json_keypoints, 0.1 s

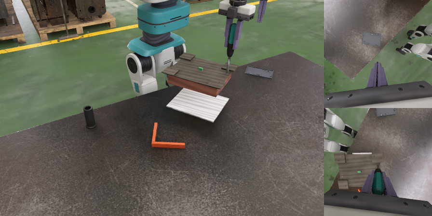R 583 -104 318, 0 -1 -100, 98 17 0, 27. L 399 390 262, -1 1 -100, -76 -65 0, 2. Base. Camera 1230 -1032 802, -61 52 -59, 65 76 0
{"right": {"points": [583.3, -103.6, 437.6, 560.2, -108.5, 317.7, 606.3, -100.3, 317.6]}, "left": {"points": [400.1, 388.9, 381.7, 391.1, 383.2, 261.7, 407.5, 397.2, 261.8]}, "base": [0.0, 0.0, 0.000]}

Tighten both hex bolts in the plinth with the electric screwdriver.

{"right": {"points": [584.4, -104.0, 439.6, 566.4, -107.7, 319.6, 602.8, -101.0, 319.7]}, "left": {"points": [400.6, 389.0, 381.5, 392.1, 383.7, 261.5, 407.4, 396.8, 261.6]}, "base": [0.0, -0.1, 0.000]}
